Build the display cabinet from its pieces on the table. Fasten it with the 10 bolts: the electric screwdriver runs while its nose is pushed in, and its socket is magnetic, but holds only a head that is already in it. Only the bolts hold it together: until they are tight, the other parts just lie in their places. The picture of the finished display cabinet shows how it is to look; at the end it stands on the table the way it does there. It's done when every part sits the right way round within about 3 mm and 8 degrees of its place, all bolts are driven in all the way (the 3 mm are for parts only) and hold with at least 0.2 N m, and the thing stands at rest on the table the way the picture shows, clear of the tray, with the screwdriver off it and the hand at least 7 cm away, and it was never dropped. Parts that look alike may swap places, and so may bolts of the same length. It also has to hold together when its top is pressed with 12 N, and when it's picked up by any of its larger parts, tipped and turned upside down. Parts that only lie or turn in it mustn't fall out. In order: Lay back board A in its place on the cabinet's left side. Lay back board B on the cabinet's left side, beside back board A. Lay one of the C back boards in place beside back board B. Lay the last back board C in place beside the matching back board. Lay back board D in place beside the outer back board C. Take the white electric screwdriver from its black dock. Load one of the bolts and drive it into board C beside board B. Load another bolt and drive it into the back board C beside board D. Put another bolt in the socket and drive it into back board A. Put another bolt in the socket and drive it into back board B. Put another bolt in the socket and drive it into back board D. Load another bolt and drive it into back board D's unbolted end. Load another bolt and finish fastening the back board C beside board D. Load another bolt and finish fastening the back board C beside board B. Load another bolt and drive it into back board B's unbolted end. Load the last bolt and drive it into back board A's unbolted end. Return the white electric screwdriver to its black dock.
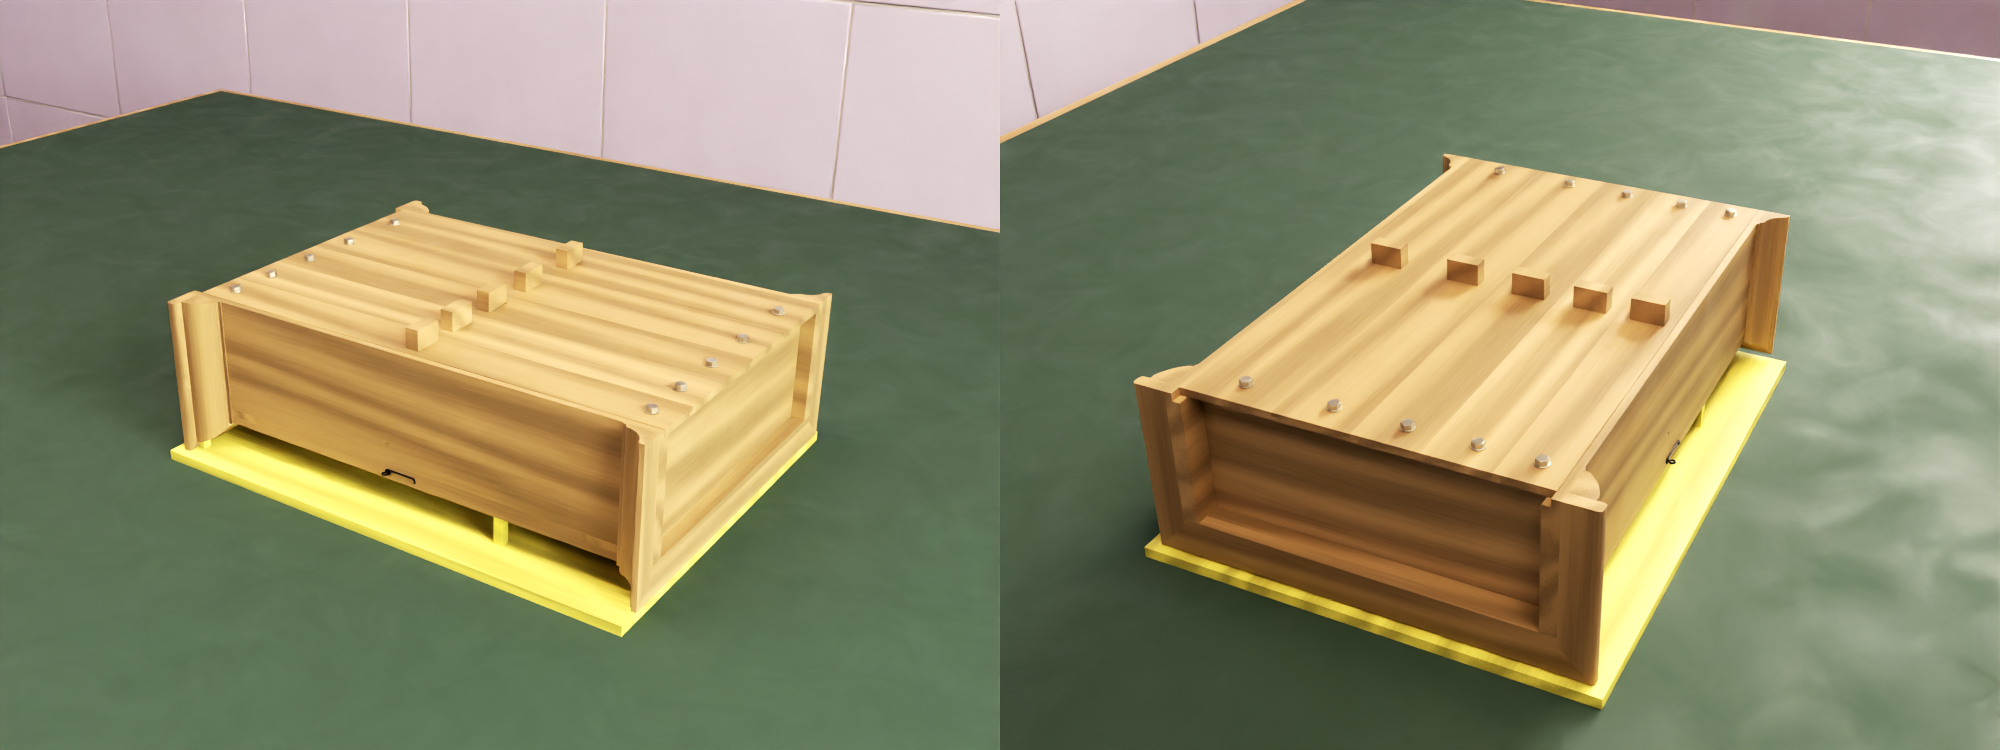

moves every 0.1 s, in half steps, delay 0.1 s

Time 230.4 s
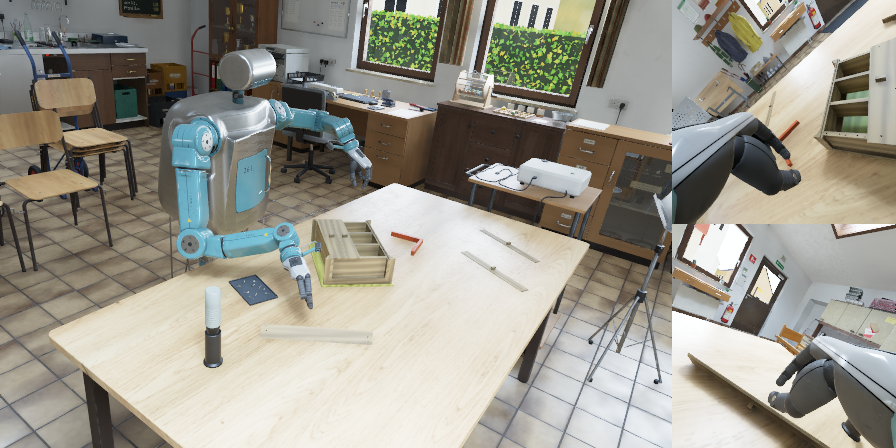C524 R500692540533583455504451413008t515530624i516562625m506543574e412676591 L536658710500600499409500542010t515471624i516436625m506457574e486615789

R501522498500502500500 L503496528502488501500
R499510497 L502498513
hold
hold
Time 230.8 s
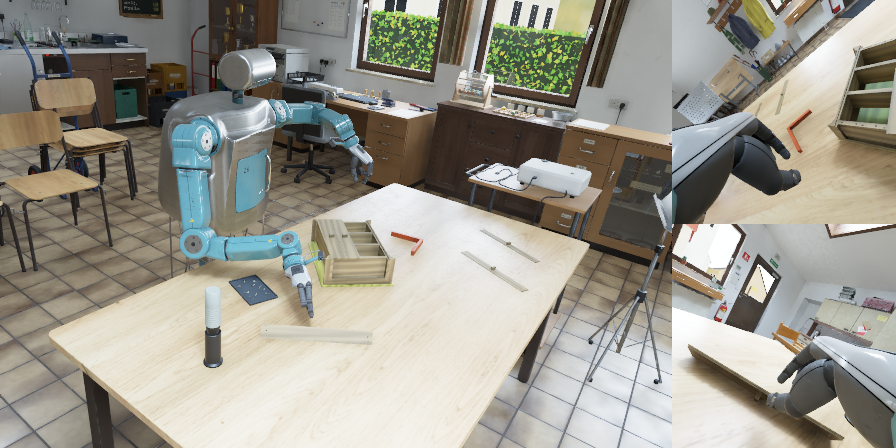C524 R501696539533582454502451413009t515529624i516564625m506543574e412676591 L537657716499600500406499535010t515471624i516436625m506457574e484612791

hold
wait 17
R500502500
R499508496498500499500
R501518490
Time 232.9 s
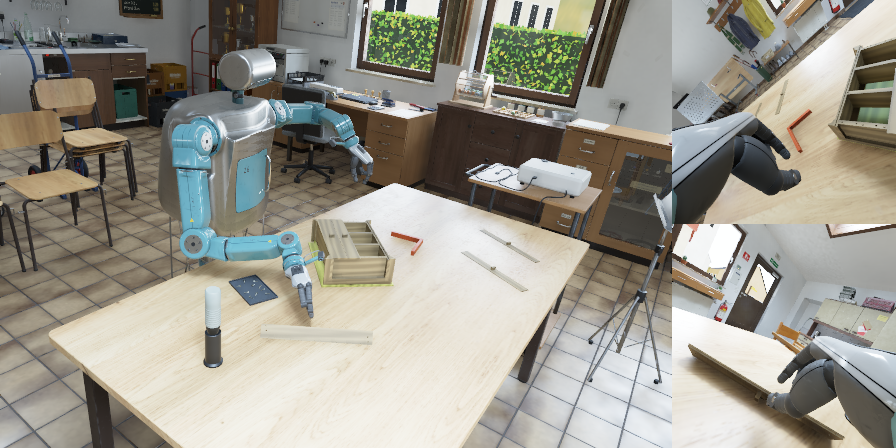C524 R501697539533582454502450413009t515529624i516564625m506543574e412676591 L537657716499600500407499536010t515471624i516436625m506457574e484612791

R502526482
R504528476501500498500
R503526478
R502522482
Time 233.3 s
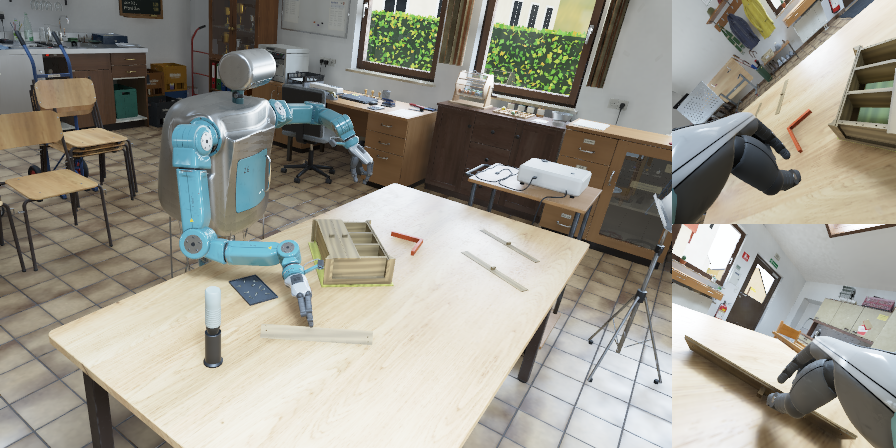C524 R501703535534582454502450413009t515529624i516564625m506543574e412675590 L537657716499600500407499536010t515471624i516436625m506457574e484612791

R500514487
R498506493t500503500i500499500
R499502496t500506500i500496500
R499500496i500495500
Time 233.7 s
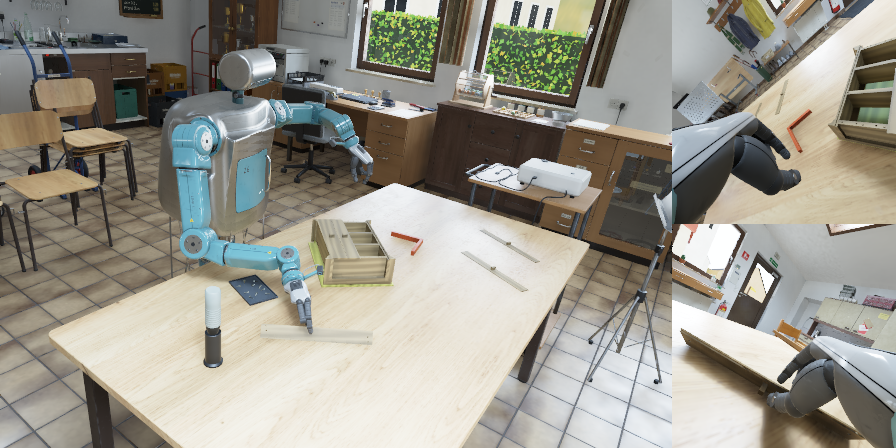C524 R501705533534582454502450413006t515532625i516563625m506543574e412675589 L537657716499600500407499536010t515471624i516436625m506457574e484612791

R499496496t500505500i500495500
R499496496t499505500i500495500
R499496496t500505500i501495500
Rt500505500i501495500
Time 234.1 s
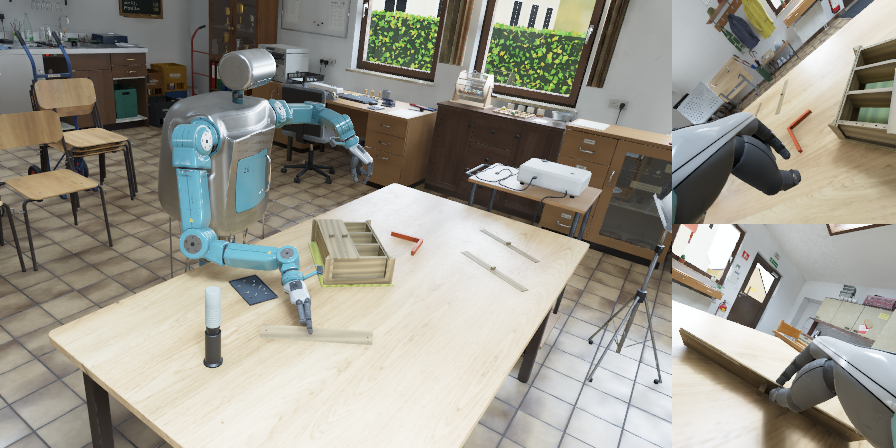C524 R501704532534582454502450413000t515538625i516556626m506543574e412675588 L537657716499600500407499536010t515471624i516436625m506457574e484612791

R501496492518500502500t500505500i501495500
R500494481541502503500t500503499i500497499
R501492477554500503500t501506497i501493497m500500498e519484466
R501496477558500502500t501508496i501492496m500500497
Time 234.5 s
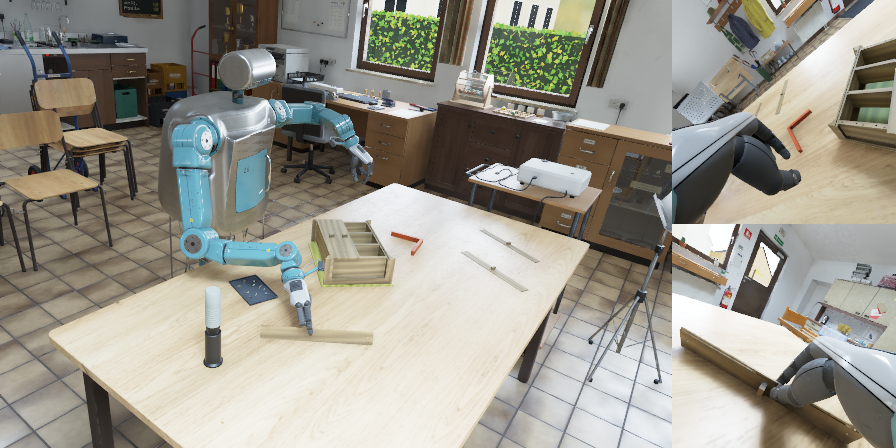C524 R501703530532591475501473404000t515539625i516555626m506543574e415673585 L537657716499600500407499536010t515471624i516436625m506457574e484612791

R501496477558500502500m500500497
R501498477556500502500t500509498i501492498m500500497
R502500475556500502500m500500497
R502504473556500502500t501508498m500500497
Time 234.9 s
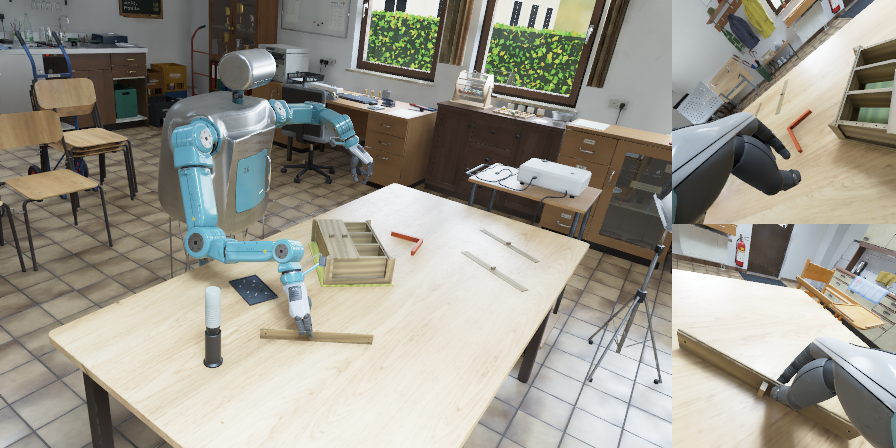C524 R501703526532594515501516401000t515540624i516555626m506543570e422667577 L537657716499600500407499536010t515471624i516436625m506457574e484612791

R502506475556500502500m500500497
R501506477556500502500t501507498i501492497
R501504485537500502500t500503499i500497499m501500500
R499500496515500501500t500499500i500501500m500500502
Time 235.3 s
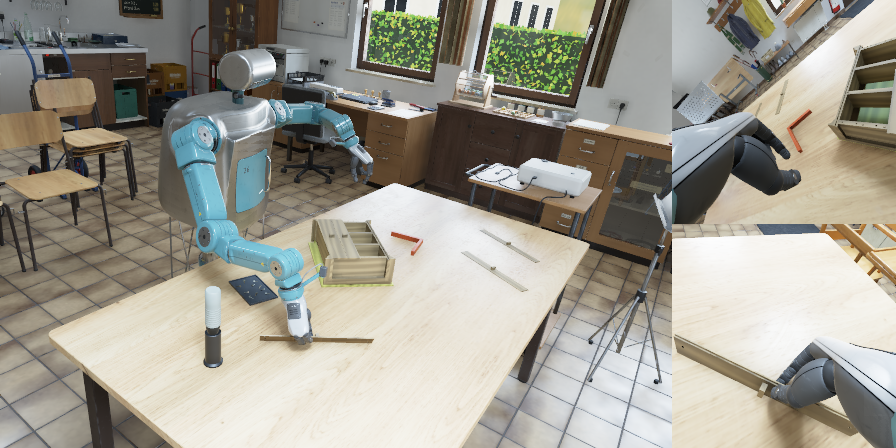C524 R502703523531582549501551414000t515540625i516555626m507544567e432657568 L537657716499600500407499536010t515471624i516436625m506457574e484612791

Rt500499500i500501500
Rt500498500i500502500
Rt500498500i500502500
Rt500496500i499505500
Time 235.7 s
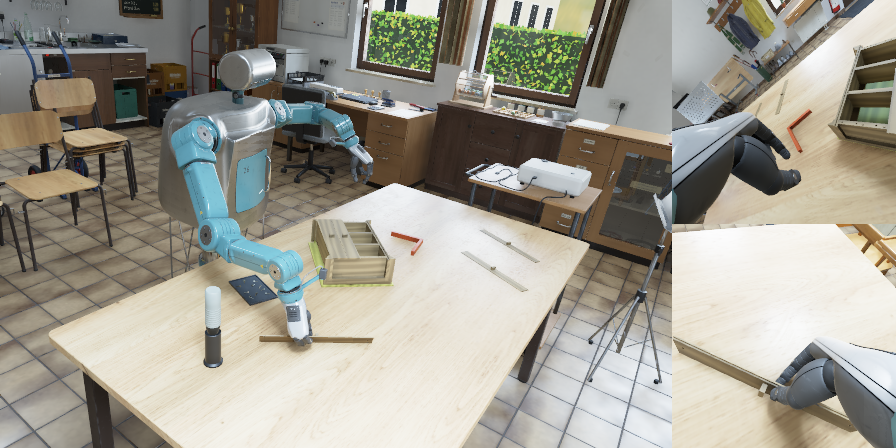C524 R501703523531581550501552415000t515538625i516557626m506544569e432657568 L537657716499600500407499536010t515471624i516436625m506457574e484612791

Rt500494500i499505500m500500502
hold
Rm500500502
Rm500500502
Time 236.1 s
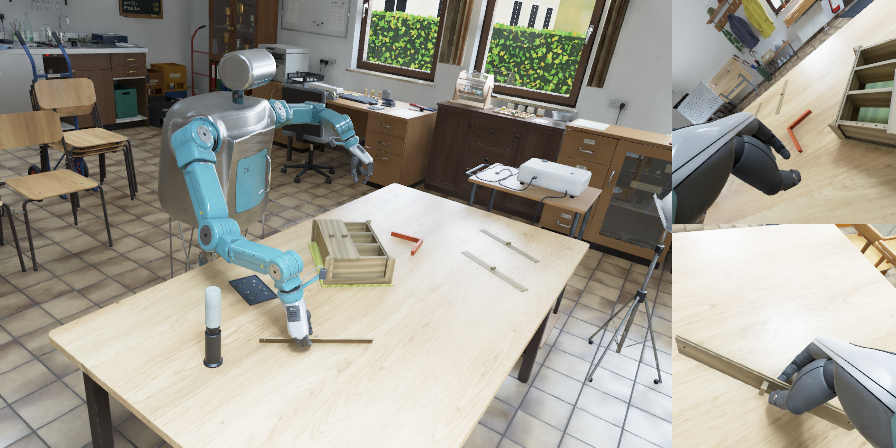C524 R501703523531581550501552415006t514532625i515561626m506544571e432657568 L537657716499600500407499536010t515471624i516436625m506457574e484612791

Rm500500502
R500502500m500500502
R501506496m500500502
R501510490
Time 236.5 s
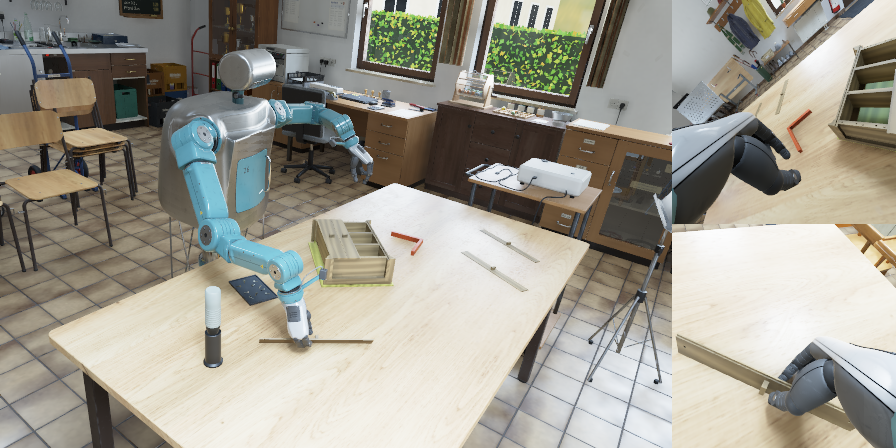C524 R501704523531581550501552415006t515532625i515562626m506544574e432657568 L537657716499600500407499536010t515471624i516436625m506457574e484612791

R501508485
R500506487
R501506490
R501506490i500500499
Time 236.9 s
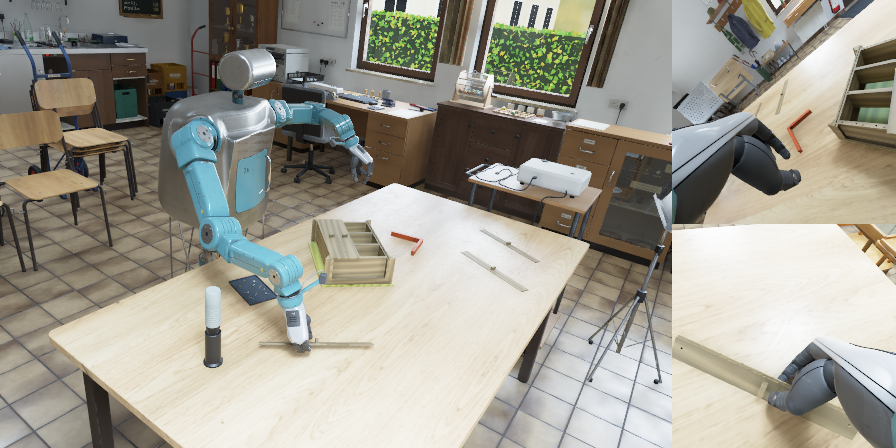C524 R501705520531581550501552415006t515532625i515562626m506544574e433655567 L537657716499600500407499536010t515471624i516436625m506457574e484612791

R501502490t501496499i500503499
R499498491t501496500
R499486496
R502474501t500499500
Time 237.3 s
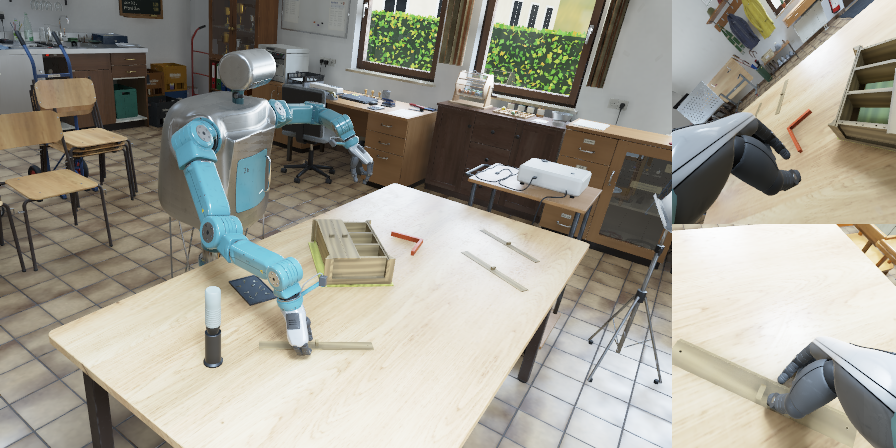C524 R501704518531581550501552415011t515529624i515565625m506544574e434653566 L537657716499600500407499536010t515471624i516436625m506457574e484612791

R499464508
R498460514
R496474511
hold
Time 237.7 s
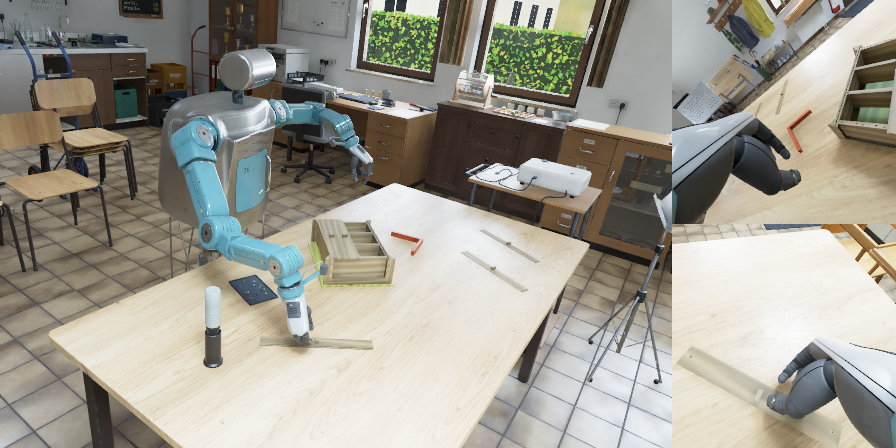C524 R501697521531581549501552414011t515528624i515565625m506544574e433655566 L537657716499600500407499536010t515471624i515436625m506457574e484612791

hold
R500500500
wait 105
R500492500
R499472502498496499500
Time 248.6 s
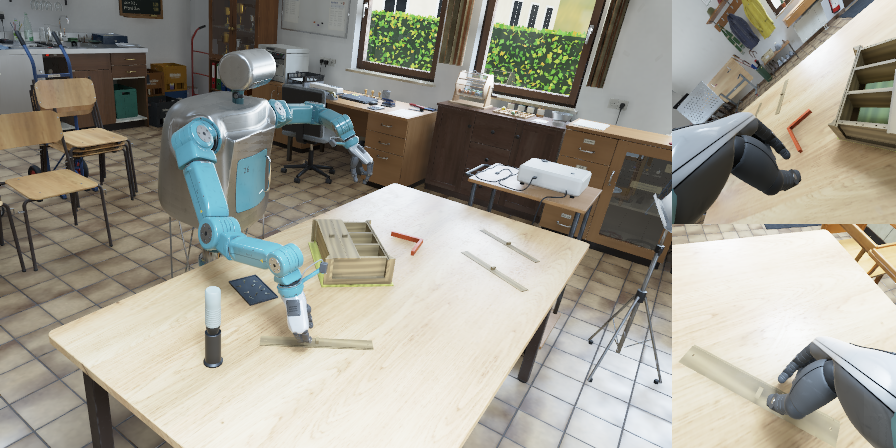C524 R501697521531581550501552415011t515528624i515565625m506544574e433654566 L537657716499600500407499536010t515471624i515436625m506457574e484612791

R501456504495488503500
R506462508489468509500
R510476509480448515500
R508490513477440513500
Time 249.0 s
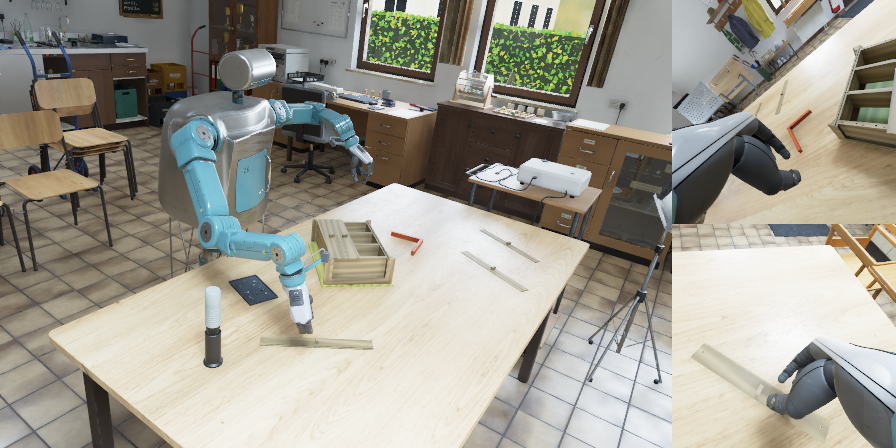C524 R501690522519585548514546413011t515528624i515565625m506544574e434651564 L537657716499600500407499536010t515471624i515436625m506457574e484612791

R506498515473438510500
R504504514472438508500
R503506516473440506500
R505504518472440501500
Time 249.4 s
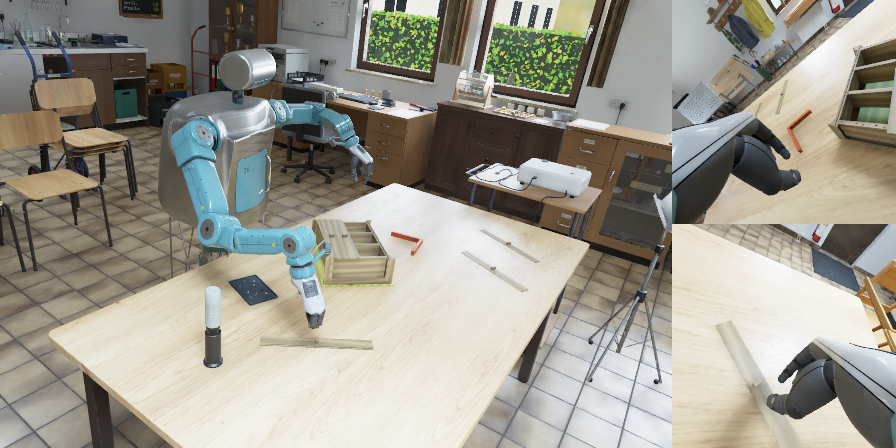C524 R501690524492594532550531420011t515528624i515565625m506544574e432652563 L537657716499600500407499536010t515471624i515436625m506457574e484612791

R503502518473438498500
R500504519474438496500e457512490
R500504519473440493500
R500504519474440489500
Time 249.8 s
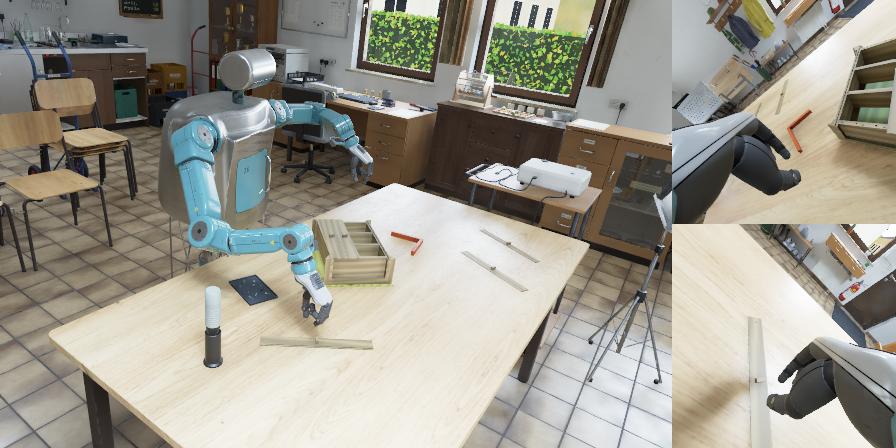C524 R501691527485599506583516446011t515528624i515565625m506544574e423655562 L537657716499600500407499536010t515471624i515436625m506457574e484612791

R499504516475440487500
R495506515478440484500
R493510515480442483500
R494518513484452484500
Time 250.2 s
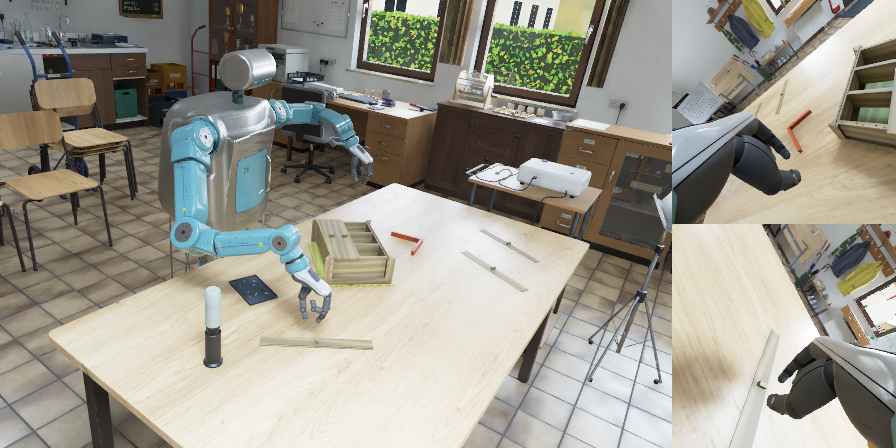C524 R501692529498598482599500487011t515528624i515565625m506544574e411657560 L537657716499600500407499536010t515471624i515436625m506457574e484612791

R497526510489464488500
R498530506494482494500
R497528501499494497500
R500516500
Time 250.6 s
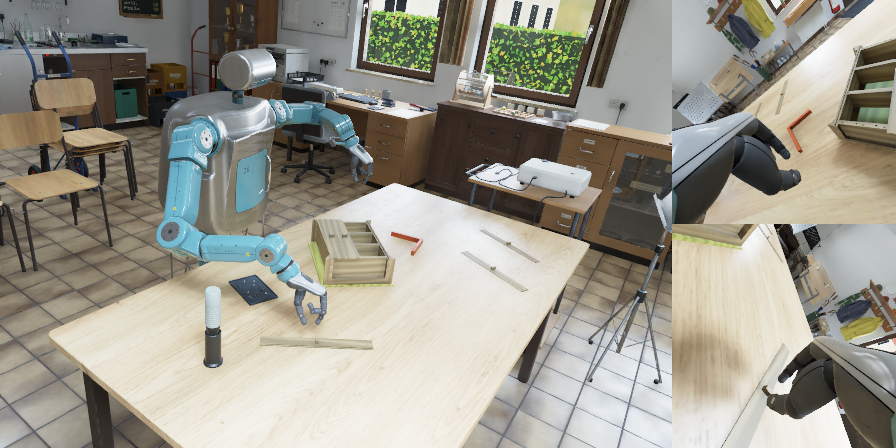C524 R501698531509596475599492509011t515528624i515565625m506544574e406658560 L537657716499600500407499536010t515471624i515436625m506457574e484612791

hold
hold
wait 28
R501500498
R504502495
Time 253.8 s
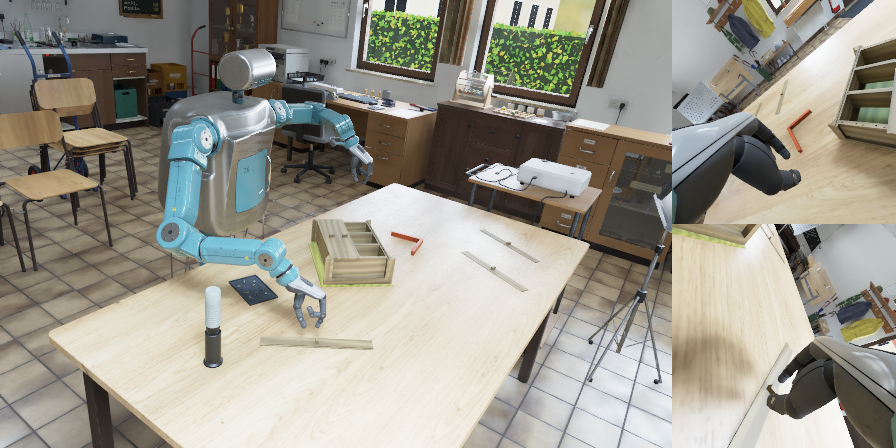C524 R501699530510597476599492509011t515528624i515565625m506544574e406658561 L537657716499600500407499536010t515471624i515436625m506457574e484612791

R506504494
R508506494
R508506494
R506506494
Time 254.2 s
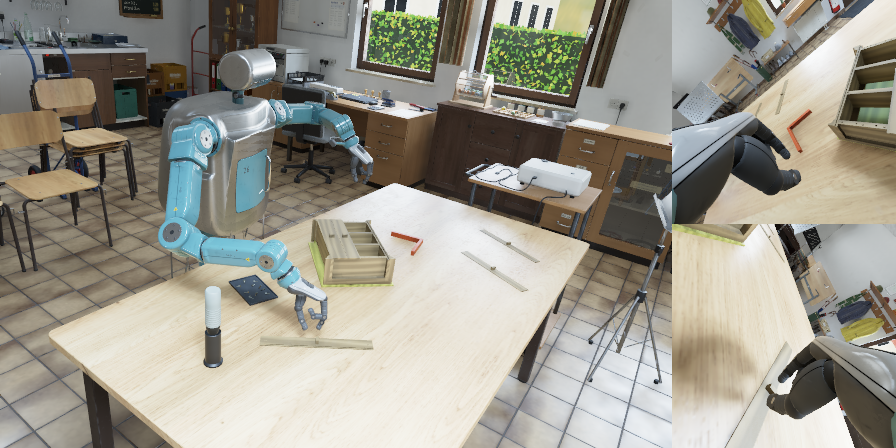C524 R502700529510597476599492509011t515528624i515565625m506544574e408658561 L537657716499600500407499536010t515471624i515436625m506457574e484612791

R507506492
R509504492
R508504494
R506506494
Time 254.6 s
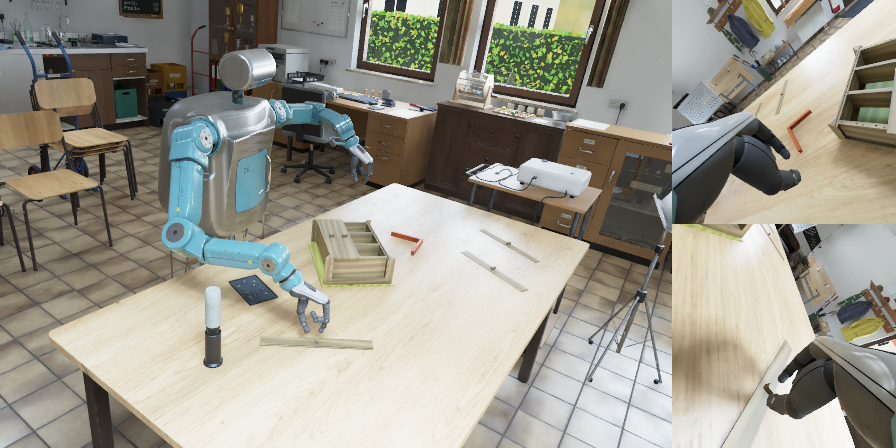C524 R504701527510597476599492509011t515528624i515565625m506544574e410658561 L537657716499600500407499536010t515471624i515436625m506457574e484612791

R506506494499502502500
R508504494
R508506494
R506508496
